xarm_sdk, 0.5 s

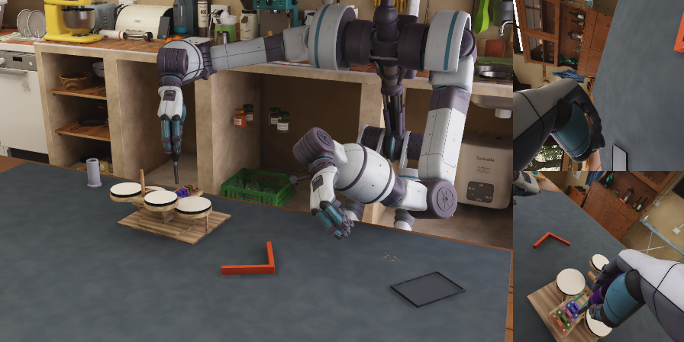R 643 -458 978, 1 2 -100, 94 35 1, 24, tips 22 36 153, 33 80 154, 9 82 154. L 777 114 881, 6 69 -72, -99 -6 -14, 0, tips 24 -50 133, 28 -66 135, 9 -54 84. Base. Camera 2017 472 1547, -84 -41 -37, -44 90 0
right.set_servo_cartesian([643.5, -458.4, 978.0, 179.3, -0.9, 110.2])
right.set_gripper_position(174)
right.move_thumb(21.6, 36.1, 152.7)
right.move_index(33.5, 79.8, 154.2)
right.move_middle(9.1, 81.9, 153.8)
left.set_servo_cartesian([776.5, 113.7, 881.1, -169.1, 43.1, -79.1])
left.set_gripper_position(0)
left.move_thumb(24.1, -49.9, 132.8)
left.move_index(27.7, -65.8, 135.0)
left.move_middle(8.5, -54.2, 84.2)
base.move(0.0, 0.0, 0.0)

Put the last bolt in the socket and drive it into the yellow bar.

right.set_servo_cartesian([646.9, -444.9, 984.4, 179.2, -0.9, 110.2])
right.set_gripper_position(68)
right.move_thumb(22.6, 62.1, 143.7)
right.move_index(31.9, 69.9, 151.3)
right.move_middle(8.7, 66.1, 147.6)
left.set_servo_cartesian([776.6, 76.3, 888.6, -165.3, 51.1, -95.7])
left.move_thumb(24.7, -51.8, 131.8)
left.move_index(27.7, -64.2, 134.1)
left.move_middle(8.4, -54.1, 84.9)
base.move(-0.1, 0.0, 0.0)
